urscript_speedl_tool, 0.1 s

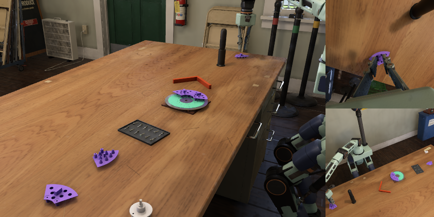R 469 434 1793, 1 100 0, -99 1 -15, 21. Base. Camera 509, 0 42 91, 100 -1 0

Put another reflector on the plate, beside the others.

speedl(in_tool([-0.037, 0.000, 0.066, 0.00, 0.00, 0.00]), a=5)
rq_move(216)
set_base([0.000, 0.000, 0.00])
